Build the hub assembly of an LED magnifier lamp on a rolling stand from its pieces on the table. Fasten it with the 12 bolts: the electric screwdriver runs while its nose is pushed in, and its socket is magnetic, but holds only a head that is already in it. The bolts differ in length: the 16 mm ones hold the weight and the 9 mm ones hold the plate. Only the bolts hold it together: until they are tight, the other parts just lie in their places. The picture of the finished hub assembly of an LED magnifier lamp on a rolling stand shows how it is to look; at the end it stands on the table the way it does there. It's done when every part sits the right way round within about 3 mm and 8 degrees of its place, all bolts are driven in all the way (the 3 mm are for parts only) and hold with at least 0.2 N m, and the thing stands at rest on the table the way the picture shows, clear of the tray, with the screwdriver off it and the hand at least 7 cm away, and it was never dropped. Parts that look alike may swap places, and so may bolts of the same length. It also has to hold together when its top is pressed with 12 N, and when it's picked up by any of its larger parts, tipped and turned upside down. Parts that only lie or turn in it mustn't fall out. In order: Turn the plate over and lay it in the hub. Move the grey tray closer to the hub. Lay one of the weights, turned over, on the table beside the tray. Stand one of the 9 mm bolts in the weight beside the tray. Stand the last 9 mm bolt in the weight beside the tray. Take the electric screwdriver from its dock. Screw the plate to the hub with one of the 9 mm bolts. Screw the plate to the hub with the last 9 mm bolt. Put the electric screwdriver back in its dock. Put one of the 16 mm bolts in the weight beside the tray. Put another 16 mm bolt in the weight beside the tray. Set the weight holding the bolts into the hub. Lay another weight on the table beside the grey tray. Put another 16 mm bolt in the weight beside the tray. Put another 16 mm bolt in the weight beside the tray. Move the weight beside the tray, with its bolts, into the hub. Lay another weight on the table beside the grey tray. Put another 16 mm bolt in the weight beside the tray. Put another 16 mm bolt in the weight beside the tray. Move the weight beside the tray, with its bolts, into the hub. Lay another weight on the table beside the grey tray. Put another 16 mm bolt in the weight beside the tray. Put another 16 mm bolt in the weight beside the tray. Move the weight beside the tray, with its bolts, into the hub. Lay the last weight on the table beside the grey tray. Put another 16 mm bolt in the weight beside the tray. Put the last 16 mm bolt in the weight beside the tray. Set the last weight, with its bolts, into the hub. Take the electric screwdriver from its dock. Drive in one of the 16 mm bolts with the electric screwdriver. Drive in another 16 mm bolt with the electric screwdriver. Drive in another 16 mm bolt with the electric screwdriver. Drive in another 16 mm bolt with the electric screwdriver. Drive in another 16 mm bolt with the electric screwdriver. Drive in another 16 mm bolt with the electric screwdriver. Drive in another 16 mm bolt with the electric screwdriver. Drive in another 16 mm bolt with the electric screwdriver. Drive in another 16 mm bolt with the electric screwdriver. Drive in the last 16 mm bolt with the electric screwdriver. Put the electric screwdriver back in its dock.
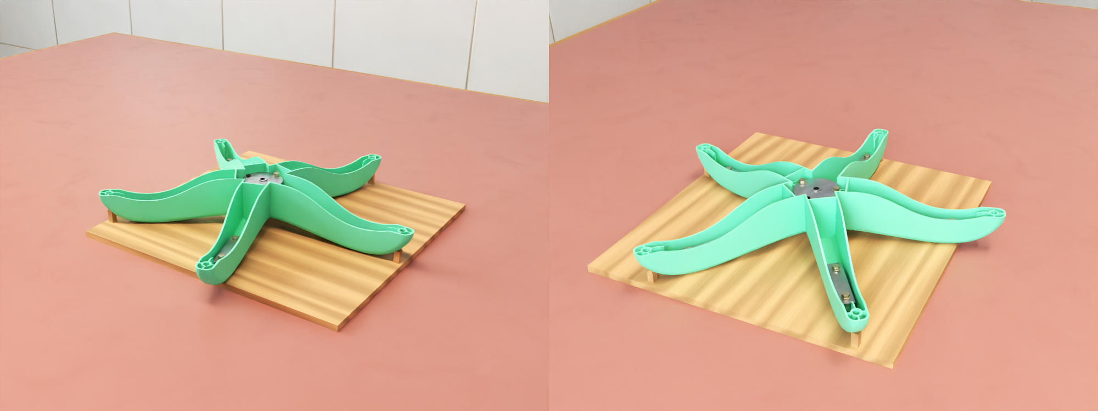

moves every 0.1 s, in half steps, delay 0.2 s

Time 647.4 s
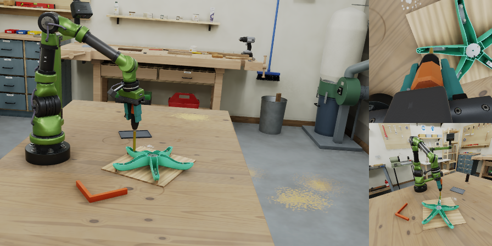C518 R457612618511598515583500444036e381523607

hold
hold
hold
hold
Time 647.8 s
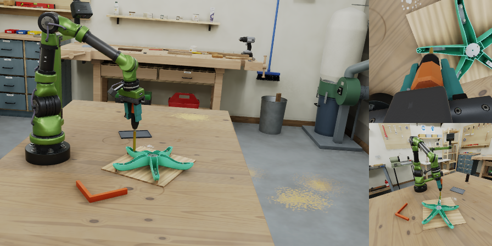C518 R457612618510598514583500444036e381523607

R500504500
hold
hold
R497506500
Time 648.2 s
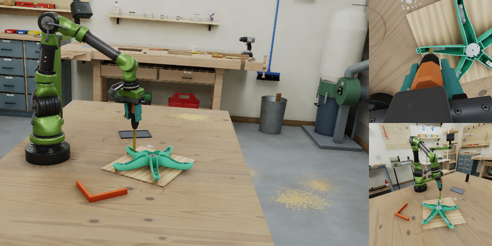C518 R457612618510598514583500444036e381523607

hold
R497504500
hold
hold
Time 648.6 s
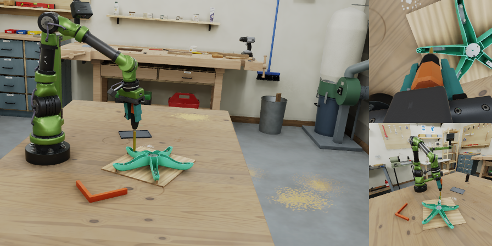C518 R457612618511598514583499444036e381523607

hold
hold
hold
hold
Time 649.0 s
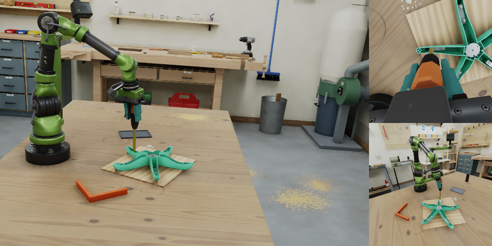C518 R457612618511598515583499444036e380522607

R497506500
R497510500
R497512500
R498512501
